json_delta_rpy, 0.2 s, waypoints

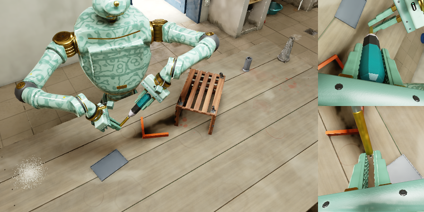R 539 -83 170, 0 60 -80, 100 0 0, 11. L 541 29 278, -1 -67 -75, -71 -52 47, 29. Base. Camera 1276 -119 1038, -66 21 -72, 29 96 1

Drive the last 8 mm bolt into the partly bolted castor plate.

{"right": {"position": {"x": -0.2, "y": -2.9, "z": 1.4}, "rotation": {"roll": -0.1, "pitch": 0.0, "yaw": 0.1}, "grip": 0.09}, "left": {"position": {"x": -0.6, "y": 2.5, "z": 3.3}, "rotation": {"roll": -0.2, "pitch": 0.1, "yaw": 0.0}, "grip": 0.00}}
